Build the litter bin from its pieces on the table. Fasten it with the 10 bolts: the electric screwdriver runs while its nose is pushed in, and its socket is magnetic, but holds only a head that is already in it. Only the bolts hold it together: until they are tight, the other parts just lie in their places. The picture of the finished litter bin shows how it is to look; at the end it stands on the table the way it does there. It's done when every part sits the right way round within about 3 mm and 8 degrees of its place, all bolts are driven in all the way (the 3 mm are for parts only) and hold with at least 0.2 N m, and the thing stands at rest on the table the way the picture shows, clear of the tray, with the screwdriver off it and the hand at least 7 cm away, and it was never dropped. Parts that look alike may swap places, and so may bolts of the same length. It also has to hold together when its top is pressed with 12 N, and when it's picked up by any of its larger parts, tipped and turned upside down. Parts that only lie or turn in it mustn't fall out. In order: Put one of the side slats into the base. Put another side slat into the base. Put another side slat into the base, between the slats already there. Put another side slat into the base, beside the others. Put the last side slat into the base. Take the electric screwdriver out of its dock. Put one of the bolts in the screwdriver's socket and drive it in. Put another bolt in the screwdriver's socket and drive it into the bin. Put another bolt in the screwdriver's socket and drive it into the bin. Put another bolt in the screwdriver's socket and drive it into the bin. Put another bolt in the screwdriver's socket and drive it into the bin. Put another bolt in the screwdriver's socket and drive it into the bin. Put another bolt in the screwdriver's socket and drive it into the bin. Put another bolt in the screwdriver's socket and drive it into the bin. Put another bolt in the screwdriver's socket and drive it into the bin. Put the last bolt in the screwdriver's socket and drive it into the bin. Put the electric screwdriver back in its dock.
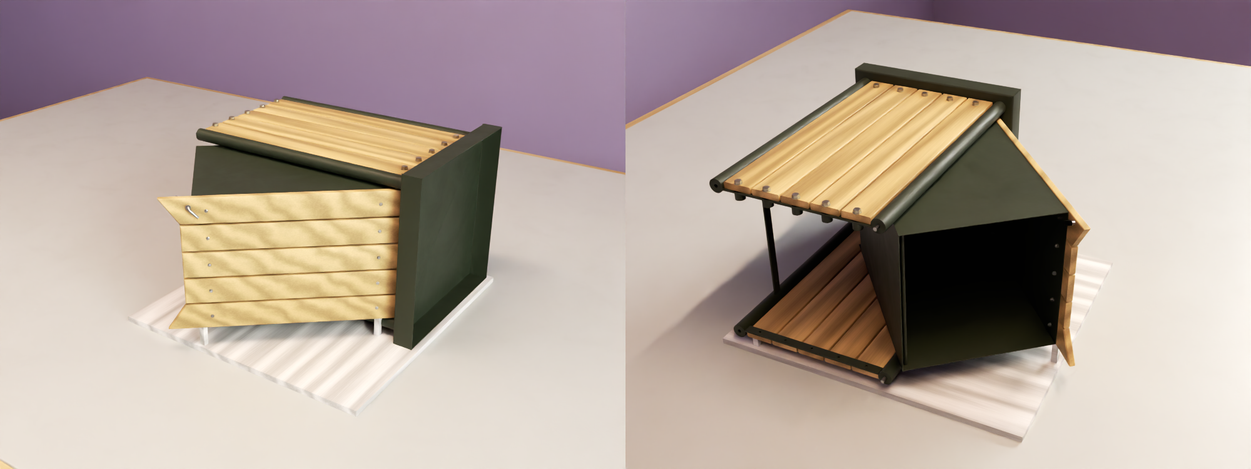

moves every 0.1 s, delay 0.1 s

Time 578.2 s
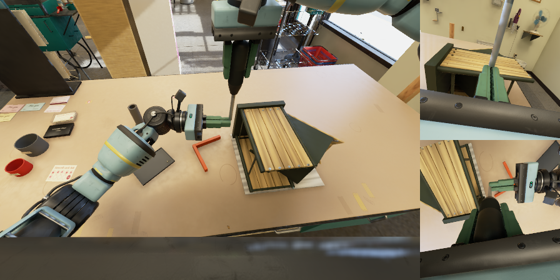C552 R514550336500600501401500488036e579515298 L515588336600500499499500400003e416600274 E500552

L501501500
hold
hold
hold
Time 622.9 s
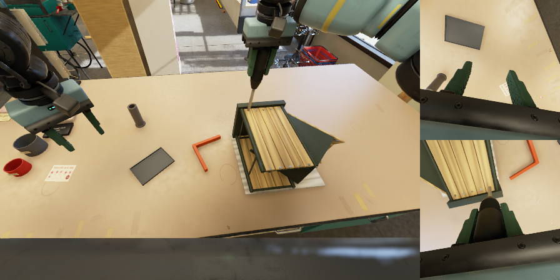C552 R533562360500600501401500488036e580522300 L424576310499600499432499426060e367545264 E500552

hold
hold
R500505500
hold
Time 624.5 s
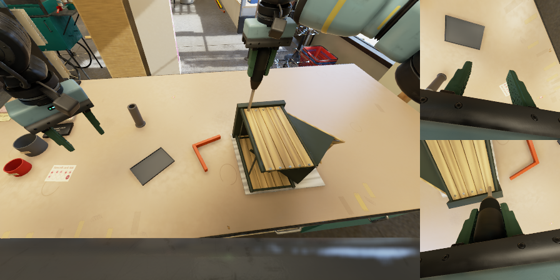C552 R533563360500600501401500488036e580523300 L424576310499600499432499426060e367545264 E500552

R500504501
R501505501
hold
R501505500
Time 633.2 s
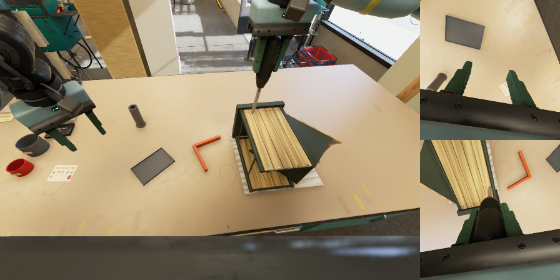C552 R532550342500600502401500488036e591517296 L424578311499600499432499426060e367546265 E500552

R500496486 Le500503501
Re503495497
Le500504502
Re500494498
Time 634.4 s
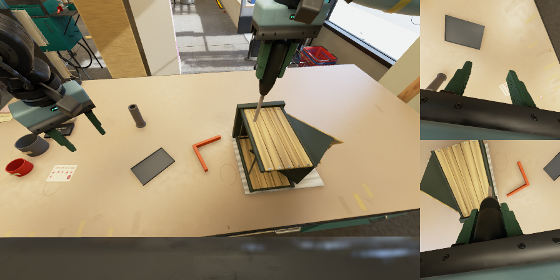C552 R532549334500600501401500488036e595515293 L424577311499600499432499426060e367546265 E500552

B501522546
B500528557
B500531563
B500532565
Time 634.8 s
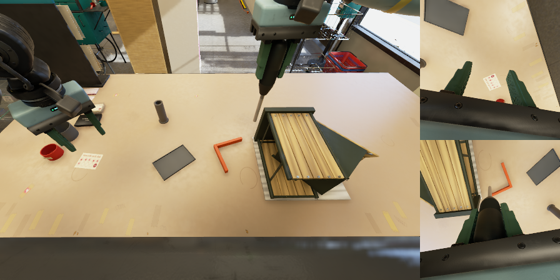C552 R532549334500600501401500488036e595515293 L424578311499600499432499426060e367546264 E500552

B500530563
B500527557
B500522546
B500515531
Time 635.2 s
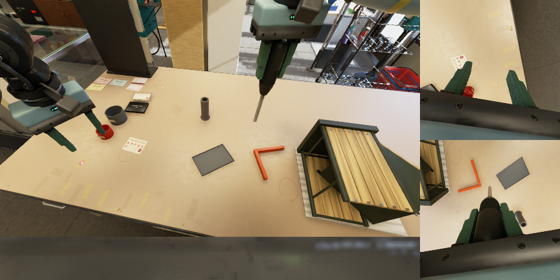C552 R532549334500600501401500488036e595515293 L424578311499600499432499426060e368546264 E500552

B500507515
B501503509
B504507518
B507514534
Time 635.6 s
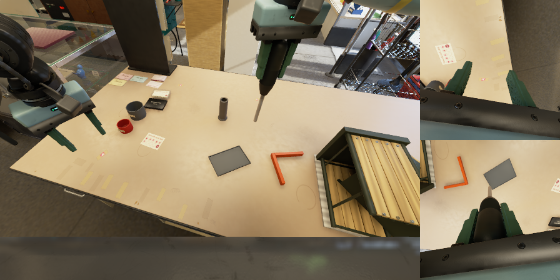C552 R532549334499600501401500488036e593515295 L424577311499600499432499426060e365546264 E500552

B510522549
B511527560
B512530566
B512529567
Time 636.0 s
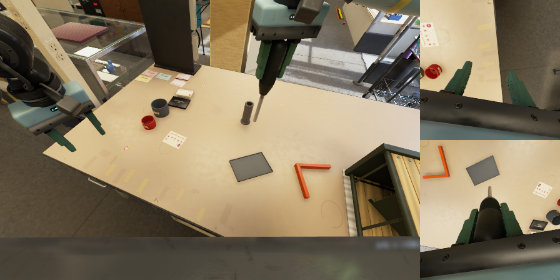C552 R532549334500600500401500488036e591515296 L424578311499600499432499426060e364546261 E500552

B512527564
B510524556
B508519544
B505512528
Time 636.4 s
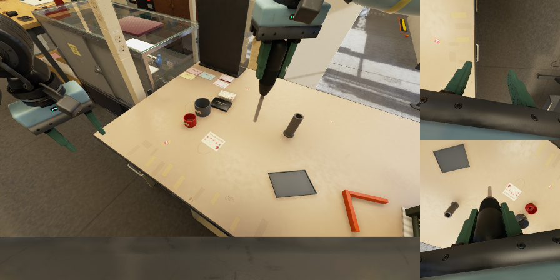C552 R532549334500600500401500488036e595515293 L424578311499600499432499426060e368546264 E500552

B502505512
hold
hold
hold
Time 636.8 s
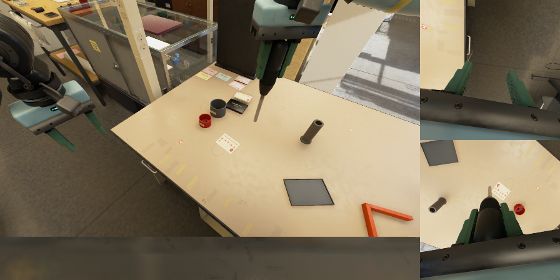C552 R532549334500600501401500488036e595515293 L424578311499600499432499426060e367546265 E500552

hold
hold
hold
hold
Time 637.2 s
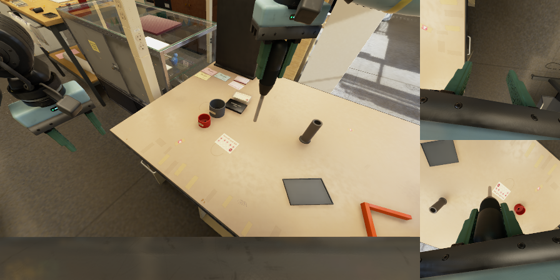C552 R532549334500600501401500488036e595515293 L424578311499600499432499426060e367546265 E500552

hold
hold
hold
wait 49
R504500501500501500500
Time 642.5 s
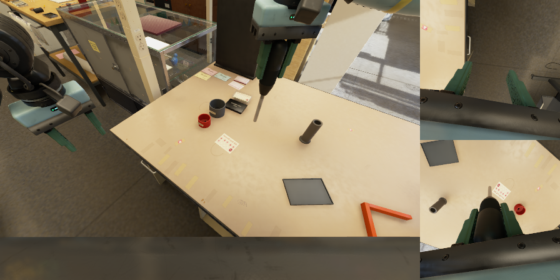C552 R532549334500600501401500488036e595515293 L424578311499600499432499426060e367546265 E500552

R509501503500504500500
R520506507500508500500
R532511512500511500500
R540514515500514500500
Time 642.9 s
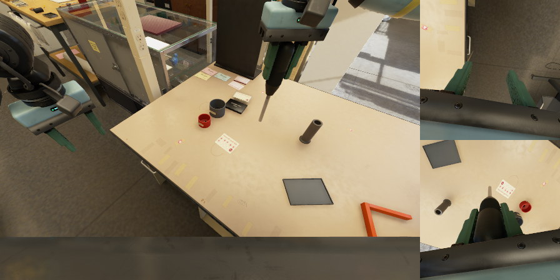C552 R541552338500600501400500499036e600517292 L424578311499600499432499426060e367546265 E500552

R542516516500516500500
R543516517500517500500e519508491
R543515517500517500500
R544515517500516500500
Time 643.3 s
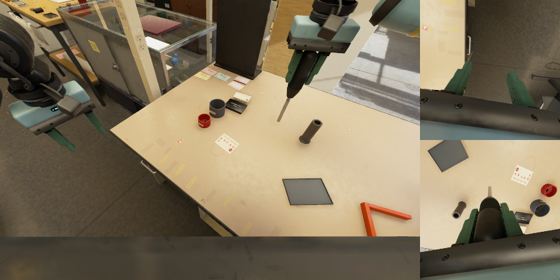C552 R559559345500600501403499524036e609522288 L424578311499600499432499426060e367546265 E500552

R545517517500516499500
R545516517501516499500
R545513517501516500500e509505494
R545513517500516500500 Le500501501
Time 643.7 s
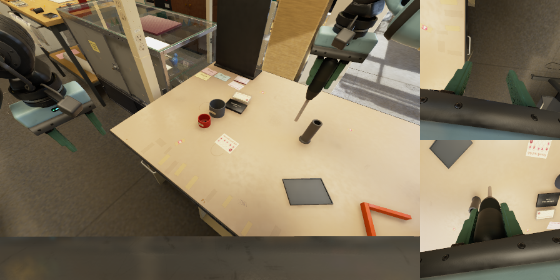C552 R577566352500600501410500544036e613526286 L424578311499600499432499426060e367546265 E500552

R544514516500516500500e504505498
R542518514500516499500
R540506515502515500500
R533511510500512500500
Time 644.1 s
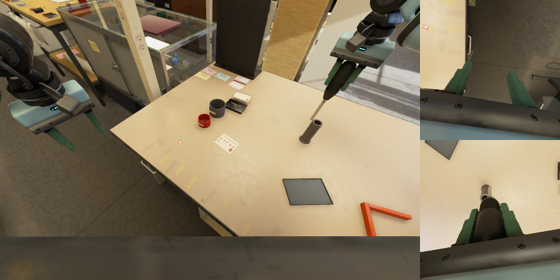C552 R598573360500600501426500567036e615529285 L424578311499600499432499426060e367546265 E500552

R521506508500508499500
R510502505500505499500
R503500502
hold
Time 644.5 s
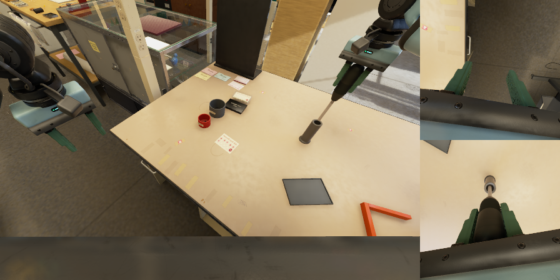C552 R604575362501600501432500573036e614530286 L424578311499600499432499426060e367546264 E500552

R499499500
hold
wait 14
R501501500
R503505502
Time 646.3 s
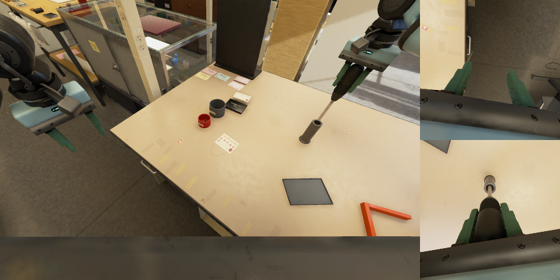C552 R604575363501600501431500573036e614530286 L424578311499600499432499426060e367546265 E500552

R504509502
R502511502
R502511502
R501512501
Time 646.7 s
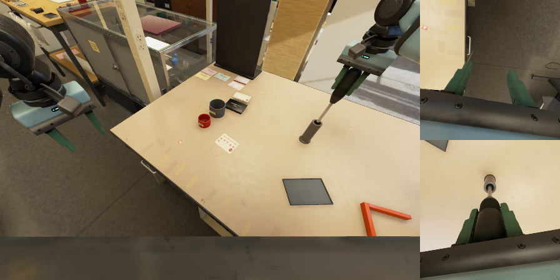C552 R605579363501600500431500573036e613532287 L424578311499600499432499426060e367546264 E500552

R501516500
R501522500e502507499
R500528500
R500531499
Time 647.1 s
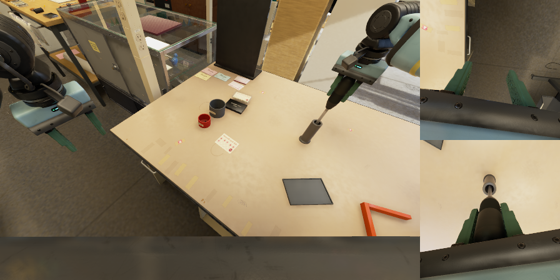C552 R606587364501600501431500573036e614535287 L424578311499600499432499426060e367546265 E500552

R499529498
R499522498
R500515499
R500511500
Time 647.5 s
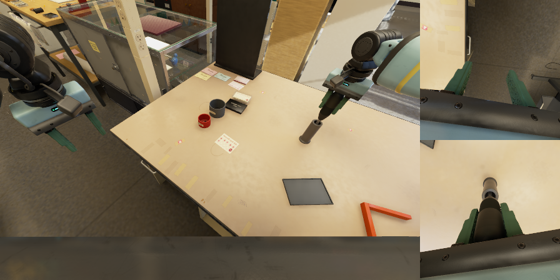C552 R606600363501600501431500573036e615541286 L424578311499600499432499426060e367546265 E500552

R499511500
R499510501
R499508500
hold
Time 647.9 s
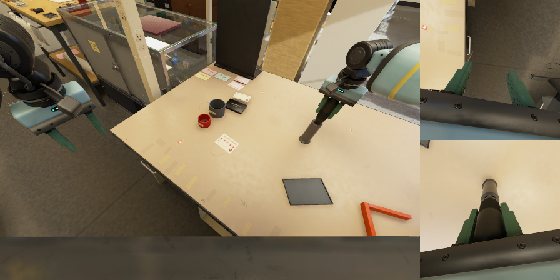C552 R606605364501600501431500573036e614544287 L424578311499600499432499426060e367546265 E500552

R500499500
hold
hold
hold
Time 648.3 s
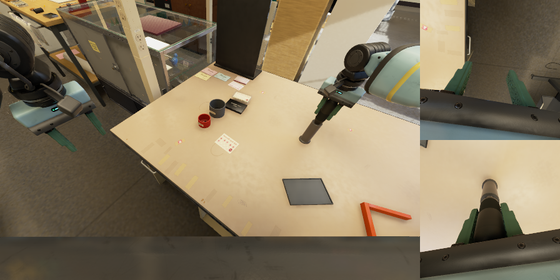C552 R606606364501600501431500573036e614544287 L424578311499600499432499426060e367546265 E500552

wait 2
R500499500500500500504
hold
R500500500500500500524
hold
